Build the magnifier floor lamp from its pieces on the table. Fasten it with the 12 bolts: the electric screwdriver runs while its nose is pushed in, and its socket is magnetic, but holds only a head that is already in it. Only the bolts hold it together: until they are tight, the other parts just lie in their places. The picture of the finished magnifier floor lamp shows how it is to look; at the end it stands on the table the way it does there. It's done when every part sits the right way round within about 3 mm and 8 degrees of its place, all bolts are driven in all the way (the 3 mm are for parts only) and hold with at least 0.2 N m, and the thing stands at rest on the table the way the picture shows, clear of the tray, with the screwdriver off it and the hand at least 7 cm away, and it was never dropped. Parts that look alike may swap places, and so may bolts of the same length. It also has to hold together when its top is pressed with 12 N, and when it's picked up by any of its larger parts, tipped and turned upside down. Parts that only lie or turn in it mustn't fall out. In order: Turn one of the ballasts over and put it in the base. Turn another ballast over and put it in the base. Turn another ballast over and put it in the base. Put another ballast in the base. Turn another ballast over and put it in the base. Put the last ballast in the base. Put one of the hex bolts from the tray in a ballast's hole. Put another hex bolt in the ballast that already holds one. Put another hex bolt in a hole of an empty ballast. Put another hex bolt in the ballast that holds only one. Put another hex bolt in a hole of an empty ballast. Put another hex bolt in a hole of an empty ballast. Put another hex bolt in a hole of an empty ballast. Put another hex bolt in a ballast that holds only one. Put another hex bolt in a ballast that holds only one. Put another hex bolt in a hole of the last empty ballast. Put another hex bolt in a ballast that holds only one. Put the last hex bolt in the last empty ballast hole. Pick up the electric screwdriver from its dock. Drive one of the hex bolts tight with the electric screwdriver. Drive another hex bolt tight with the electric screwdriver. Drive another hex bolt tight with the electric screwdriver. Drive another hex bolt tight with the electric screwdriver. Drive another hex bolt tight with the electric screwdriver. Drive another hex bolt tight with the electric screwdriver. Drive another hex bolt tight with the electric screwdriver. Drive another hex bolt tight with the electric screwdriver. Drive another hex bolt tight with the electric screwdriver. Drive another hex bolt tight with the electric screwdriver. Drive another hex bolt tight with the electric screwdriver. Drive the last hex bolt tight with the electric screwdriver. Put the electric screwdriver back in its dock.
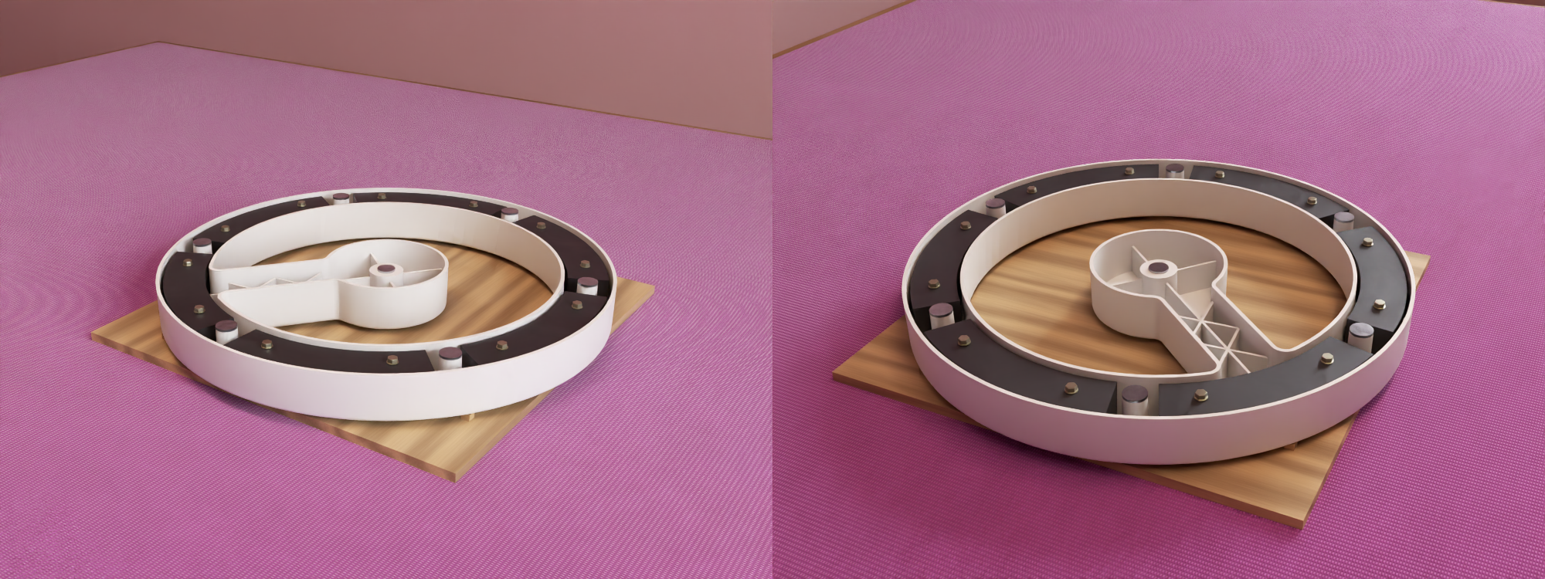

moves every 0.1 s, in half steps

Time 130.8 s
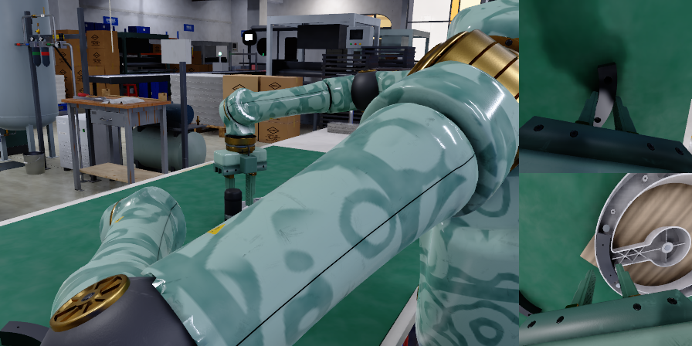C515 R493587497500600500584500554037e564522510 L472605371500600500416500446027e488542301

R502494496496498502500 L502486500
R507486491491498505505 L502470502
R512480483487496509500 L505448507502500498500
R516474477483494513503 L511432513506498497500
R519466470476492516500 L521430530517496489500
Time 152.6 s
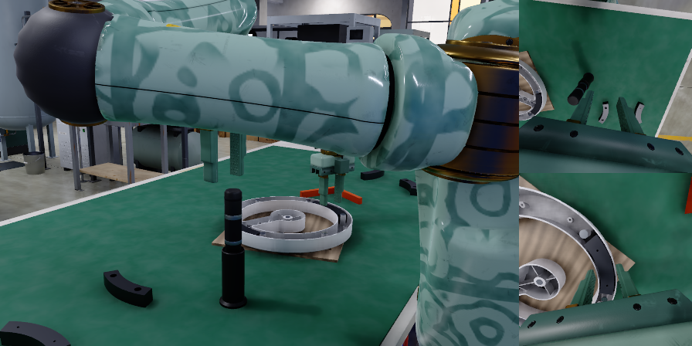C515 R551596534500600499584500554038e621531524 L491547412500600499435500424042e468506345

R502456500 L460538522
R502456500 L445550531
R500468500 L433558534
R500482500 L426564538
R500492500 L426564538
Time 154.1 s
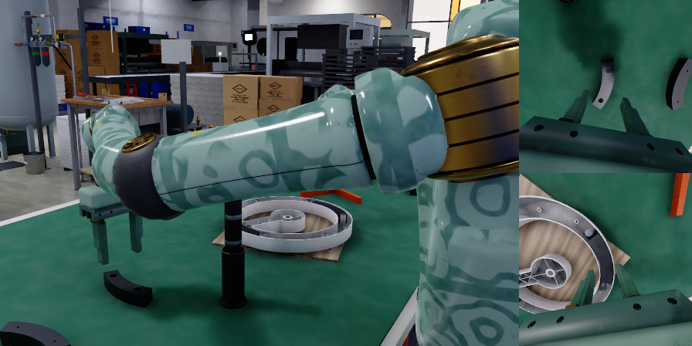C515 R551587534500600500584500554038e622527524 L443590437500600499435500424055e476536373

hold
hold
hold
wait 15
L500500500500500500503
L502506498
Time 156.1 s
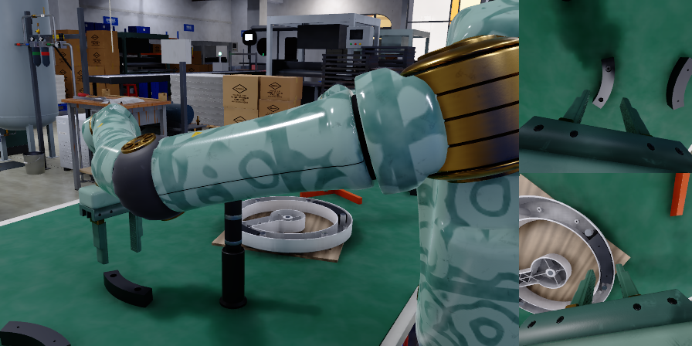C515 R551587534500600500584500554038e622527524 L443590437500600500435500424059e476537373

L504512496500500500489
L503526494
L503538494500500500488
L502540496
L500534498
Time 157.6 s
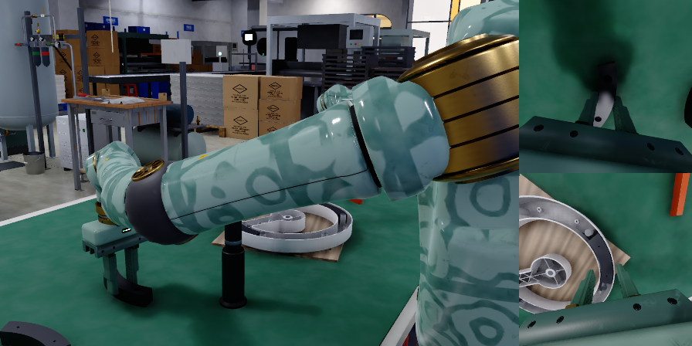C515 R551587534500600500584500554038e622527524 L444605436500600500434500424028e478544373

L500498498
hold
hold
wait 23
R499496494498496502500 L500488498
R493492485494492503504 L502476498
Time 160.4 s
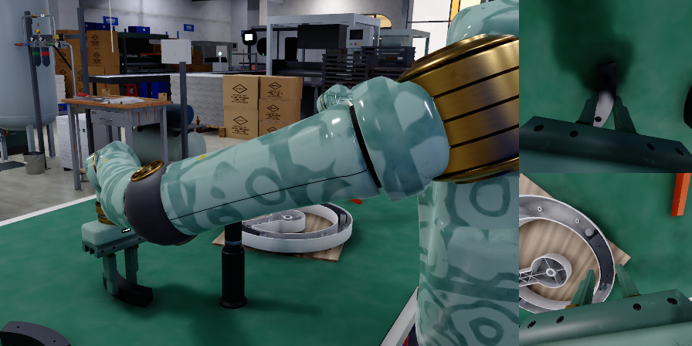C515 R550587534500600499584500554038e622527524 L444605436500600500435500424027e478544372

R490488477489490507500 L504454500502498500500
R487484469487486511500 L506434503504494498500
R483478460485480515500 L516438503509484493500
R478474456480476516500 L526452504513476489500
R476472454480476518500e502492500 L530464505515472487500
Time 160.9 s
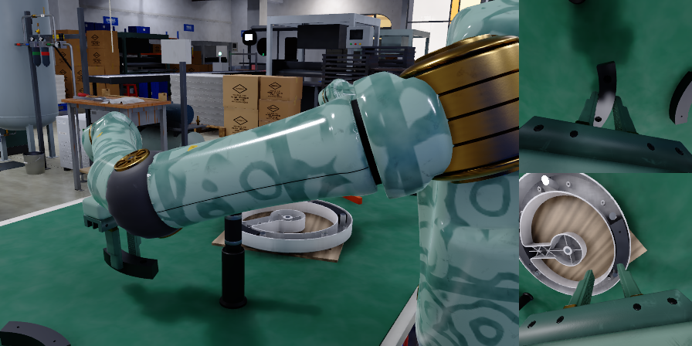C515 R546582524490598484573518566042e623527524 L447591436504600506444507418027e475540367

R476470452480476520504 L530468505515470485500
R478468452480476522500 L530470505516470483500
R478470454482476522500 L530472505516472481500
R476468452482476524500 L532472507516472481500
R474468450482478524500 L532472505514472481500
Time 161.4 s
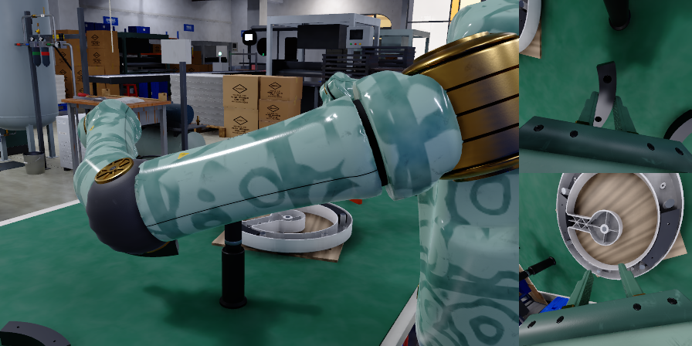C515 R539574511476590463549544575046e624527524 L455584438515596524472527408027e473540358

R476470452484480525500 L532470505512472479500
R476470452486478527500 L532470505512472479500
R476468450486478527500 L532470505512472479500
R476468452485480529505 L530468505512474477500
R478468454485482529500 L528468504510476475500
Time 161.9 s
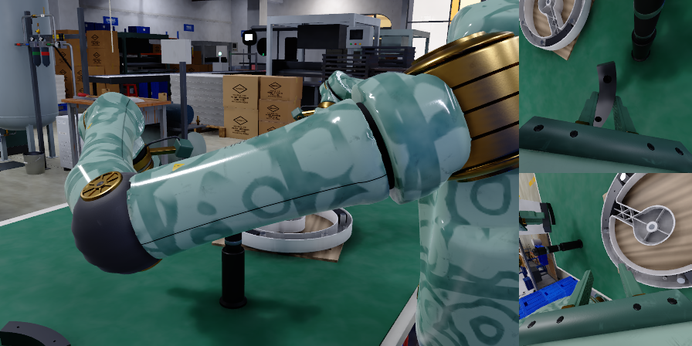C515 R532565498465576445520563575051e623529524 L463577440525588540504540408027e473542351

R478468454485482529500 L528470504510476475500
R478468454487484531500 L530470505510474475500
R478466456487486531500 L528470503508476475500
R478466456487486533500 L528468503508478473500
R478466458489486533500 L528468504506478472500
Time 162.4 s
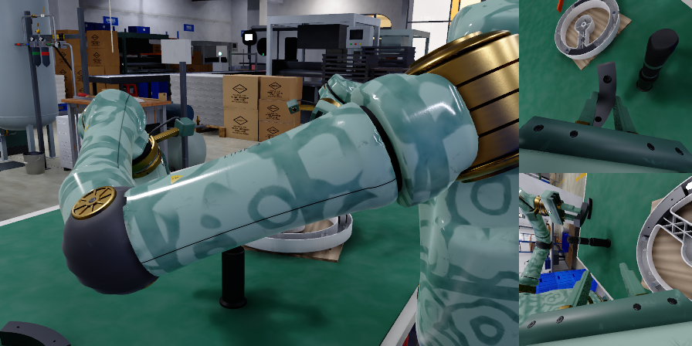C515 R526556486455556431488573567051e622534523 L471570441535577554535542417027e473543344

R478466456489486533500 L530468505507478470500
R478466454489488533505 L530470503507480470500
R480466454491490535500 L528470503507480470500
R480466454491492535500 L528468504507482470500
R480466456489492535500 L528468503507482470500
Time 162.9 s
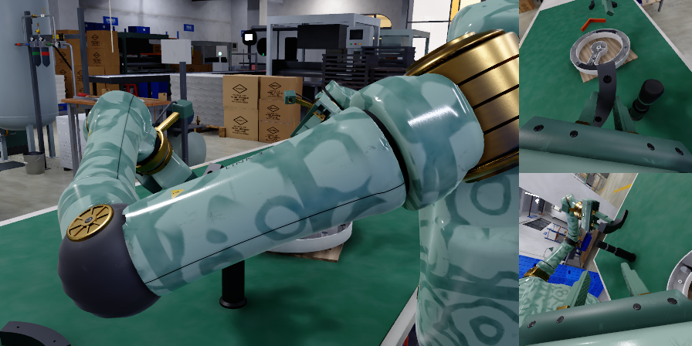C515 R519547473448533421457570557056e618542521 L478562443543563565562532429027e475545339

R480466456489492535500 L528468501505482468500
R480468454491496535500e481536486 L530470503505484466500
R480470456491498535500 L528470504505486466500
R483472462491498531500 L528468503505486466500
R485474469494498526500 L530468501505488466500
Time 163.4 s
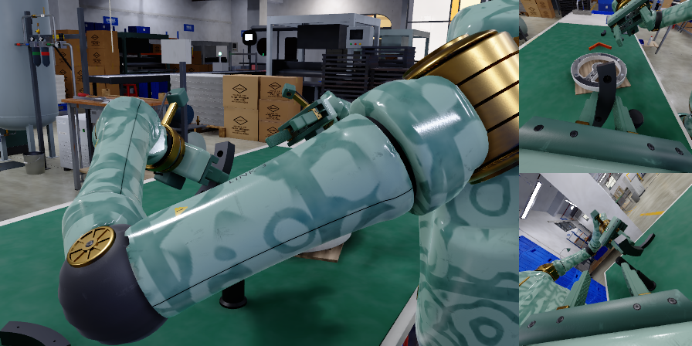C515 R514539462446508417434557549056e613552516 L486554444548545575580512441027e476548335

R490480477496500520500 L530468503503490466500
R495486486497500514500 L530468505503490466500
R499492494497500508500 L530468505503490464500
L530468503503490464500
L528468503503492464500
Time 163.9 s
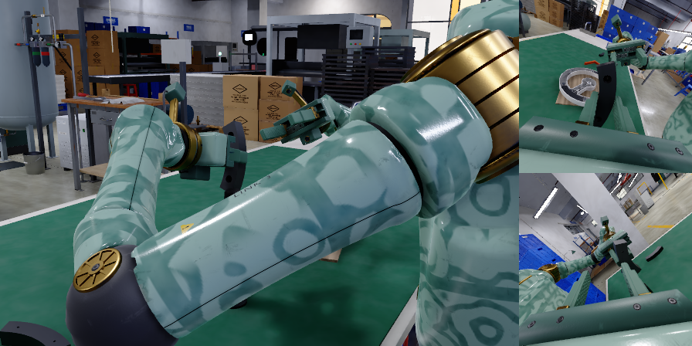C515 R512536458445500416428550547056e610557513 L494546445552526581585485450027e479552332

L526470502503494464500
L528468501503496464500
L528470501503498466500
L524474500503498470500
L518478500502498474500
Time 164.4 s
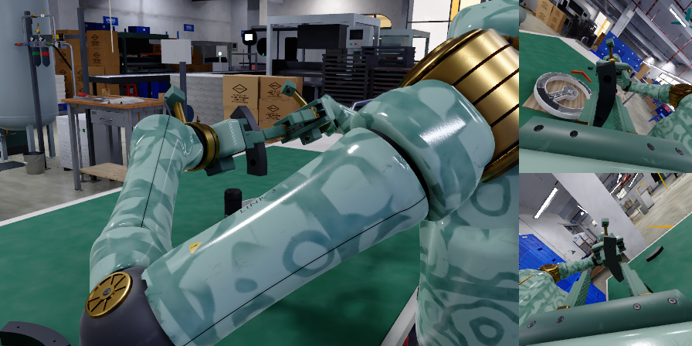C515 R512536458445500416428550547056e610557513 L501539445554507584578459453027e481556331

L514482499502500480500
L510488499501500486500
L506492499503500492500
hold
hold
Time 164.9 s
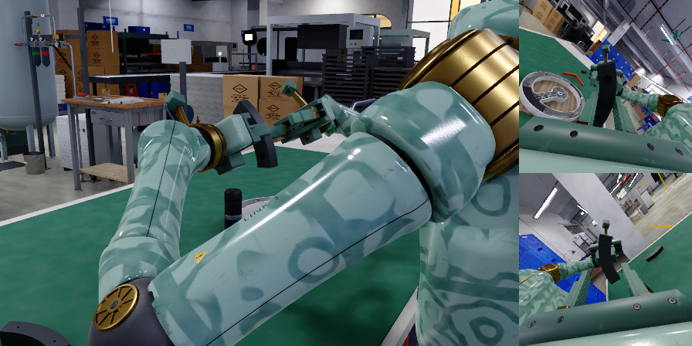C515 R512536458445500416428550547056e610557513 L503536445555500584573451453027e483558331

hold
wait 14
R500500498500500500497
R497500492500500500507
R493500483500500500492
R486500473500498498500
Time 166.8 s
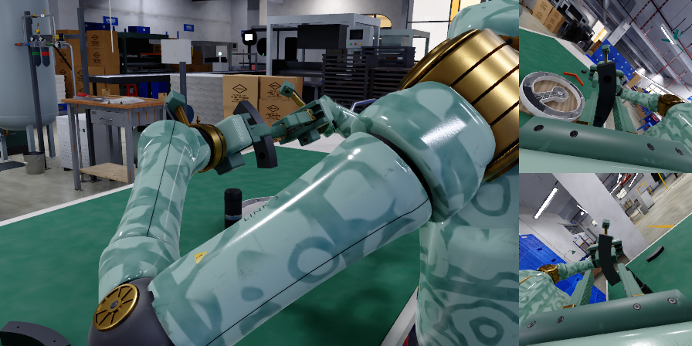C515 R510536456446500416428551547044e609557513 L503537445555500584573451453027e483558331

R479502464500498496497
R479502464
R485502471
R490500479
R491500483
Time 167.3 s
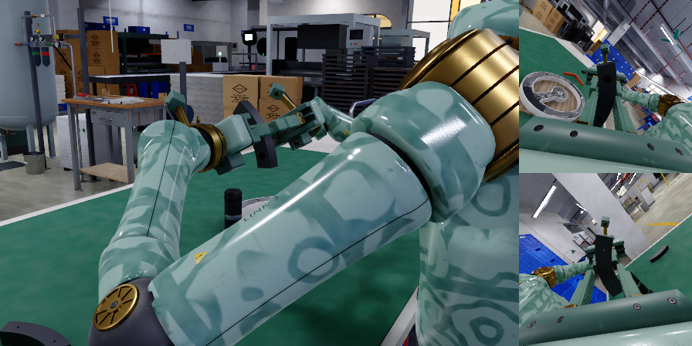C515 R506537448446501416428552546041e601559511 L503537445555500584573451453027e483558331

R495498490
R498498496500500500503
hold
R502500500500500500460
R502498500500500500460
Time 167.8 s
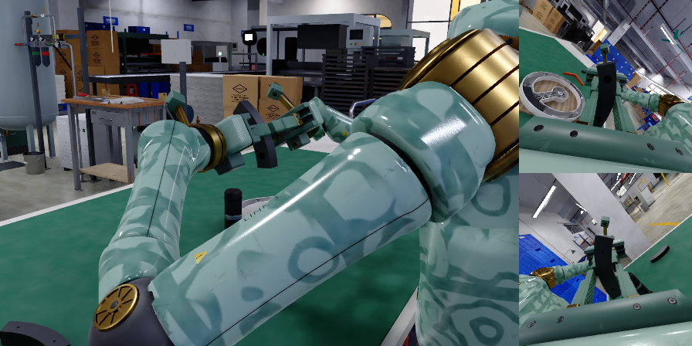C515 R505537447446501416428552546036e600559511 L503537445555500584573451453027e483558331

R502498500500500500464
hold
hold
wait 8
L502498500500500500515
hold
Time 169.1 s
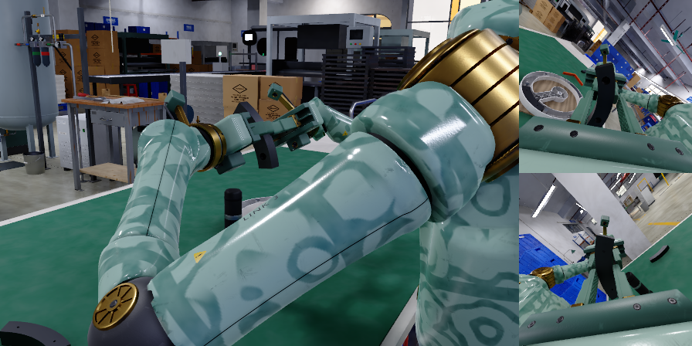C515 R505537447446501416428552547028e600559511 L503536445555500584573450453042e482558331

hold
L500500498
R504496502 L499500494
R509496509 L493498485e499492486
R511502515502500498500 L486498473
R511510517509500491500 L476500458496500502500
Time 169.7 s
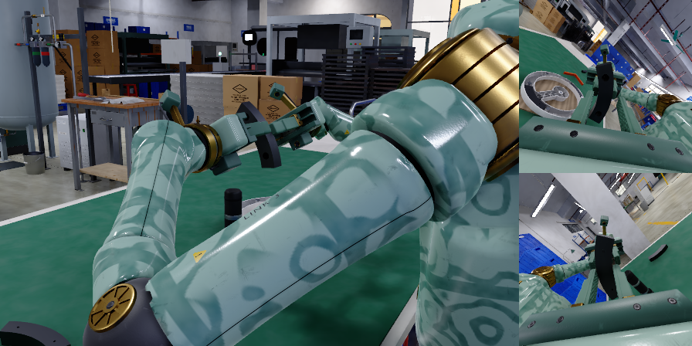C515 R506538449446503416429552547027e602558512 L501536442555500584573450453042e483557328

R511520517516500483500 L470504455488500501500
R513526517520502478500 L477504468476500498500
R514530519522502474500 L485504483468498497500
R514532523524502474500 L489506489464498499500
R512532523524502474500 L489508491464496499500
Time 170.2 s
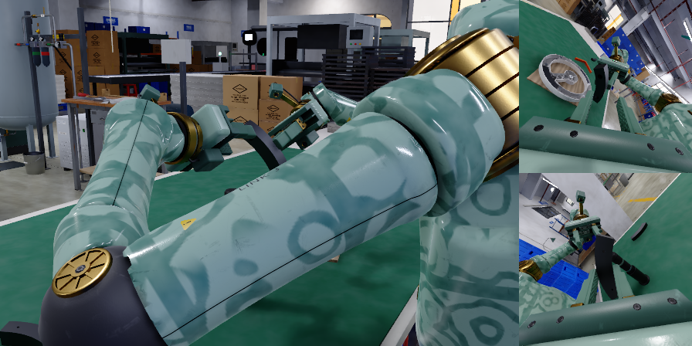C515 R509546455449531420442556559027e604546519 L495538435554519582572440467042e479545321

R512532523524504474500 L489508491464494499500
R514532523526504476500 L491506491466494499500
R516532524526504476500 L491506491466492499500
R516532526524506474500 L491506489464492501500
R516532528526506474500 L491506489464492501500
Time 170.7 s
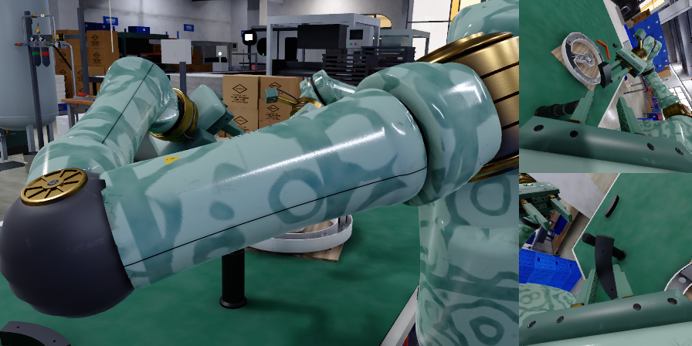C515 R513556462458562434459552575027e602536522 L492540432549545575573432494042e474532322

R516530528526506476500 L489506491466490501500
R516528526526508476500 L489506491468488501500
R516528526526508476500 L487506489468486501500
R518528526526508476500 L487506489466486503500
R518528526528508476500 L489504489468486503500
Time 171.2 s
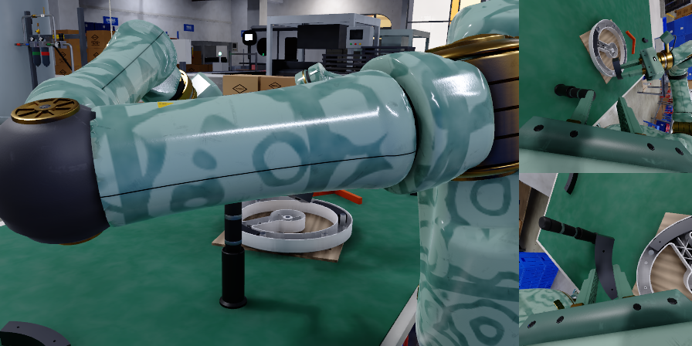C515 R517565469470584454474540588027e597529523 L488542430541566563572435522042e471522326

R518528526528508478500 L491504489468484503500
R518526526528508478500 L489506487467484505500
R518526528528508478500 L487506487469484505500
R516528528528508478500 L489504487469482505500
R516530526530508481500 L489504487471482507500
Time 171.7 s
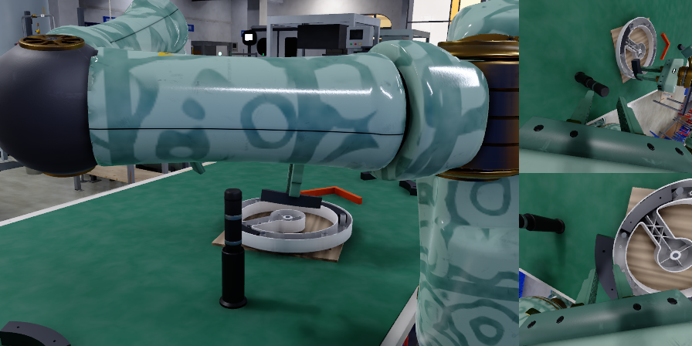C515 R522575477490598484490515598027e590523522 L485544427528586543568450554042e469512332

R516536524526508482500 L489504489471482509500
R513552517519506486500 L489502487471480509500
R507554509513504493500 L489502489471480509500
R504540504 L487502489471480509500
R502520500 L489500487473480512500
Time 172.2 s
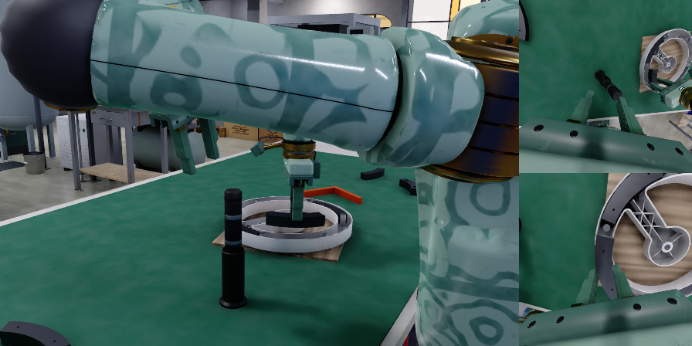C515 R524587481500600500495500600027e585526520 L481545424515596524560471575042e469502340

R502506498 L489500485475480512500
L489500487477482512500
L491500489479484510500
L493500491485486509500
L497500494489490507500
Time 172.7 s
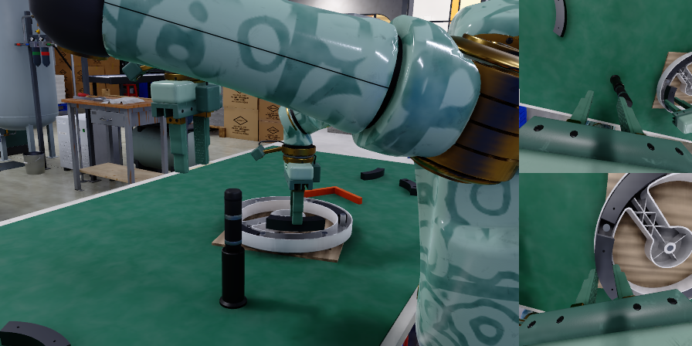C515 R524589482499600500495500600027e585527520 L478545421502600503546496589042e471493347

L498500496493496505500
hold
hold
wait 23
R500496500
R500500500500498498500
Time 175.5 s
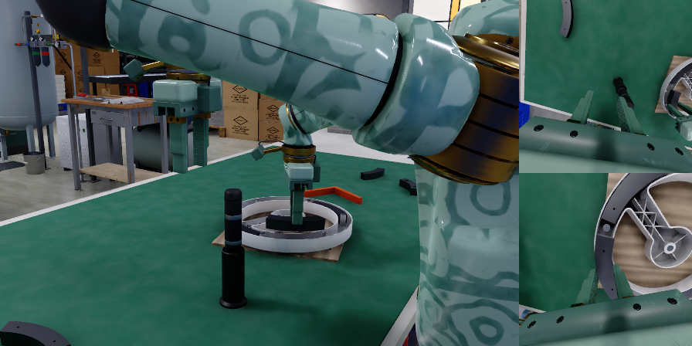C515 R524589482499600500495500600027e585527520 L478545421500600500544500590042e471492348

R500506500
R500508500500498500500
R500506500500498500500
R502506498
R502508498500498500500
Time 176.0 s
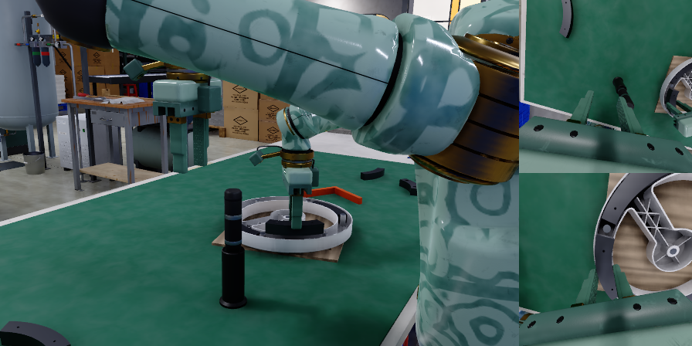C515 R524592482500600500494500600027e585529520 L478545421500600500544500590042e471492348

R502506498
R502506498
R500508498
R500508500
R502506500
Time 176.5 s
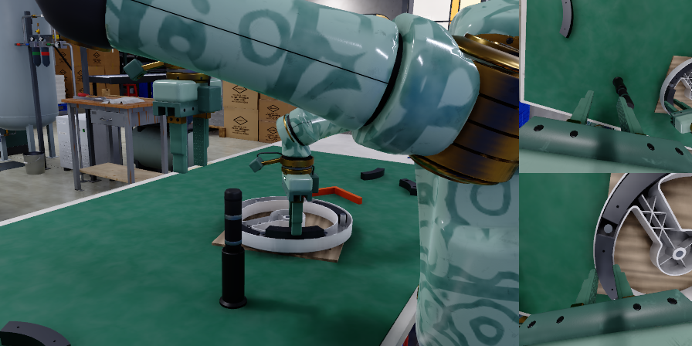C515 R524595482500600500493500600027e585531519 L477545421500600500544500590042e471492348

R502506498
R502508498
R500508498
R500504500
R502502500
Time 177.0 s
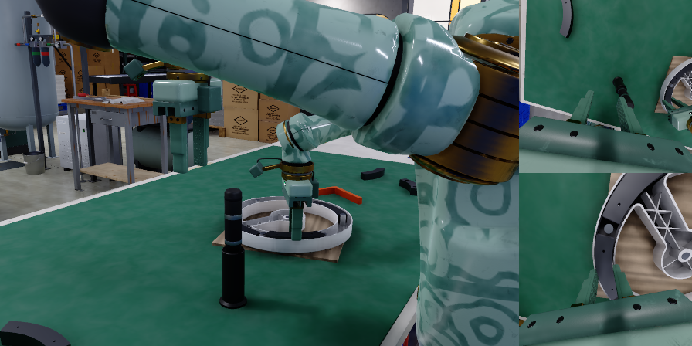C515 R524598481500600500493500600027e585532519 L478545421500600500544500590042e471492348

hold
hold
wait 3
R502500500500500498515
R502500500500500498510
hold
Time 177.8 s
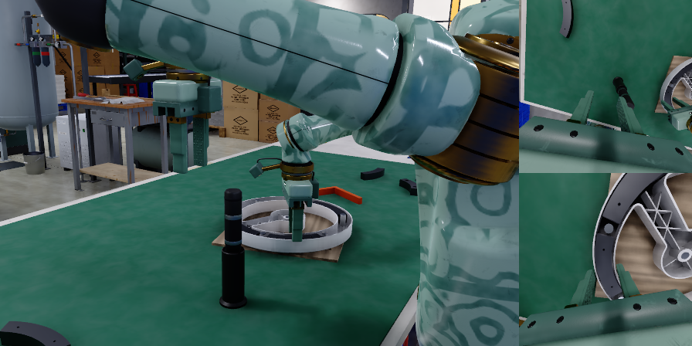C515 R524598481501600500493500600037e584532519 L478546420500600500544500590042e471492348

hold
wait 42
R502494500 L494504495
R502484500 L485512493500498500505
R498466498 L469526485
R498454498 L454538478
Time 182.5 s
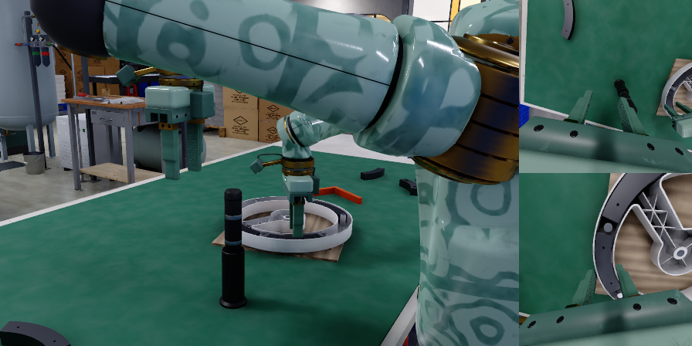C515 R524594481501600500493500600037e584530519 L474549419500600500544500590047e470494347

R500458498 L440550473
R500472498 L432558470
R500486500 L429560467
L425560465500500500504
L427560465
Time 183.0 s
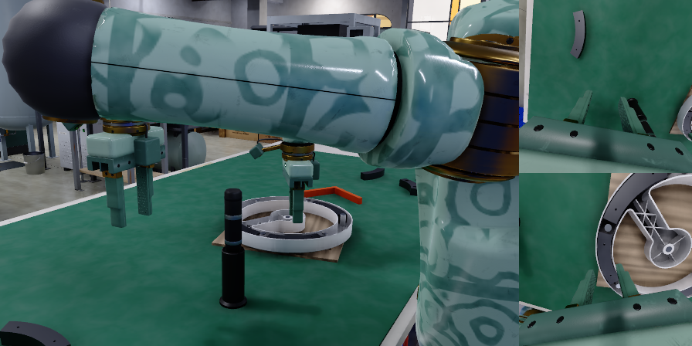C515 R524588481501600500493500600037e584526520 L457563411501600500544500590047e468507340

L427560465500500502505
L427560467
L427558465
R500498498 L433554468
L438548470
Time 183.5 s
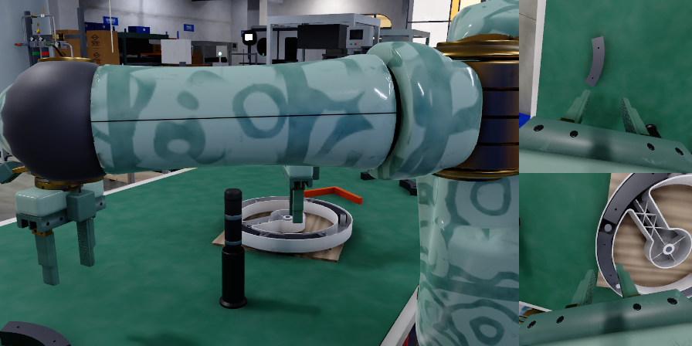C515 R524588481501600500493500600037e584526520 L436580402501600499544500590054e468517338

L456534478
L473522488502500502505
L486510495
L496502500500500502497
hold
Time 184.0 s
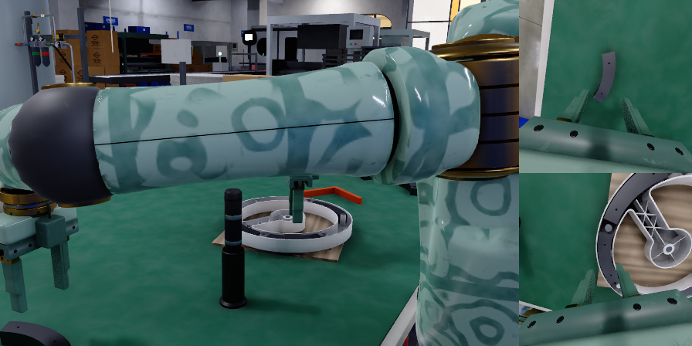C515 R524588481501600500493500600037e584526520 L428587397500600500544500590056e468521339

hold
hold
hold
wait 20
L500504500500500500503
L496514502
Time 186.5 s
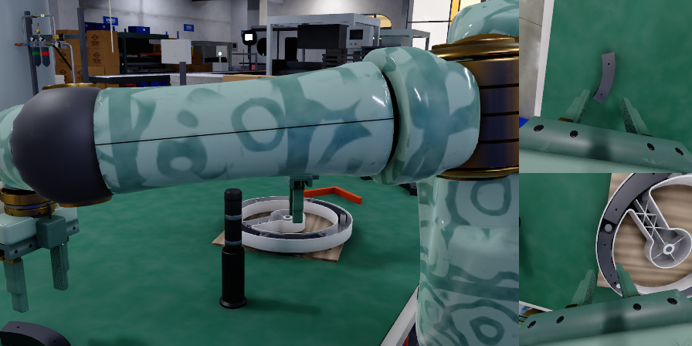C515 R524588481501600500493500600037e584526520 L427588398500600500544500590059e468521339

L490530505500500500491
L486546505
L488550505502500500486
L492546503
L496536504
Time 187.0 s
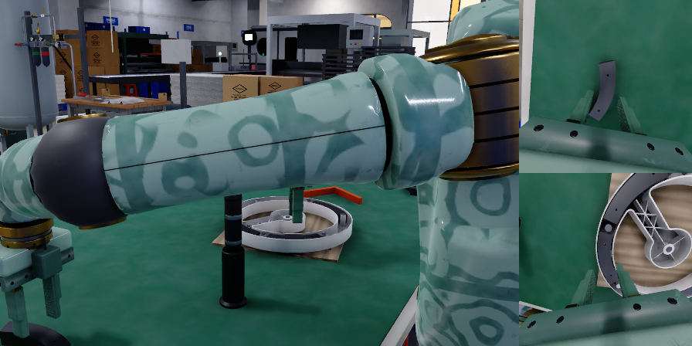C515 R524588481501600500493500600037e584526520 L424600399500600500544499590043e469528345

L500526500
L502514500
hold
L500500500500502500503
L500498498500500500460
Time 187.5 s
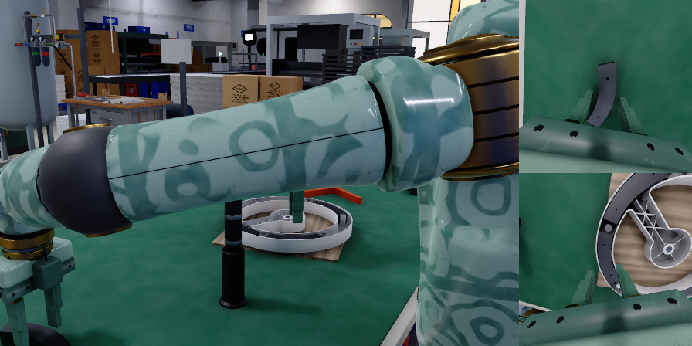C515 R524588481501600500493500600037e584526520 L424603399500600500544500590046e469530346

L502498498500500500460
L500498500500500500468
hold
hold
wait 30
L500490500
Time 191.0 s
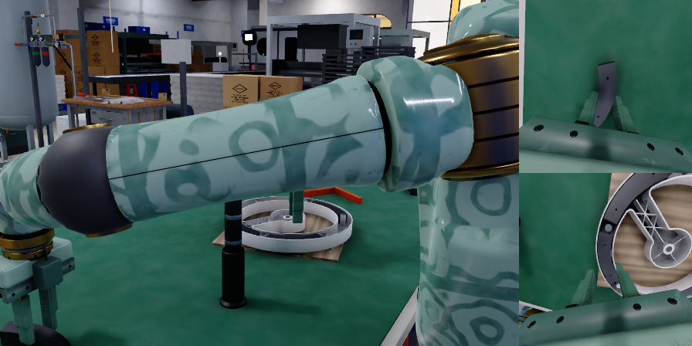C515 R524588481501600500493500600037e584526520 L424603399501600500544499590028e469530346

L500478500
L504456502500498502500e495472491
L509434507500494500500
L519434516500482500500
L530452527500470500500
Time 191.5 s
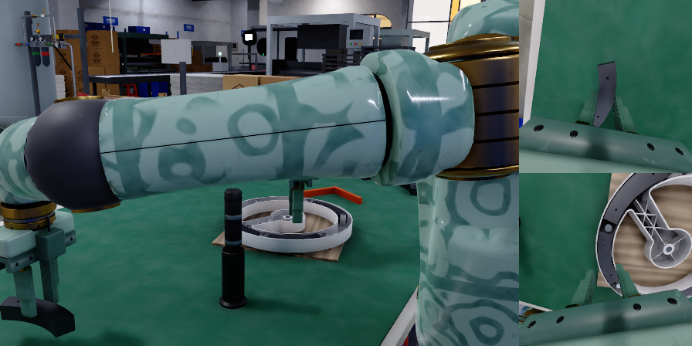C515 R524588481501600500493500600037e584526520 L426592401500600500537500593028e468523344

L535466535500466500500
L539468538500464500500
L537470537500462500500
L535474537500462500500
L537476537500464500500
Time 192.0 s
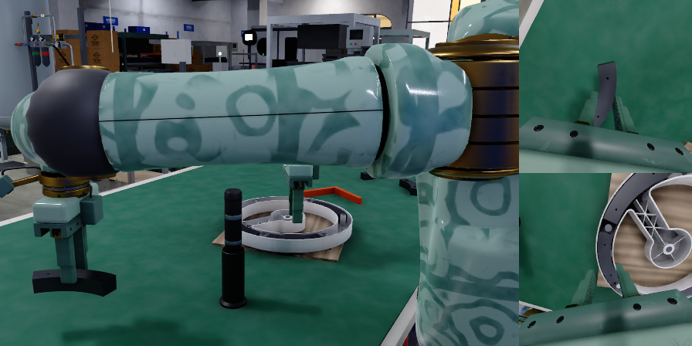C515 R524588481501600500493500600037e584526520 L434585410500600500507500600028e468518347

L537474537500464500500
L535476531500466500500
L532478527500470500500
L524484520500478500500
L515488513500486500500
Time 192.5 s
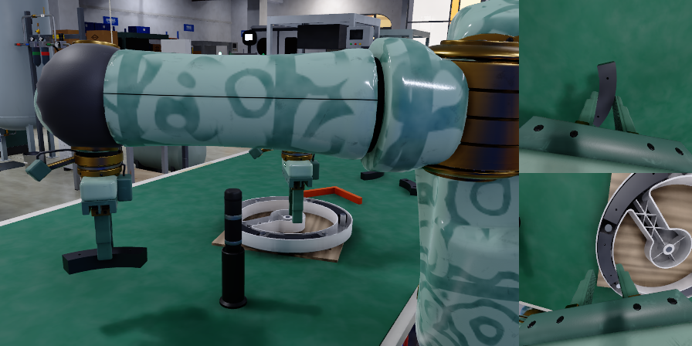C515 R524588481501600500493500600037e584526520 L444580419499600500473500596028e468513352

L508492505
L504494500500498500500
hold
hold
hold
B500499500
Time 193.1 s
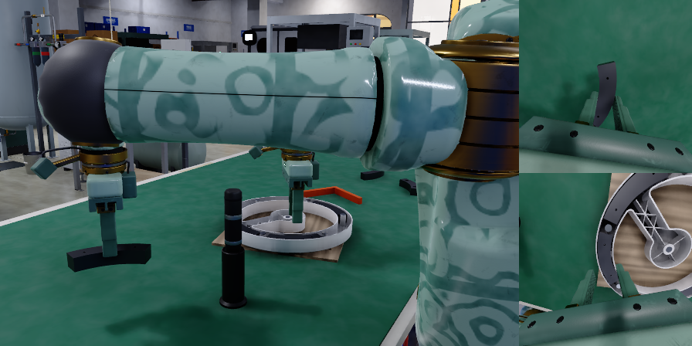C515 R524588481501600500493500600037e584526520 L445579420500600500470500596028e468513353

B500492497
B501481493
B502469489
B502458485
B501450483
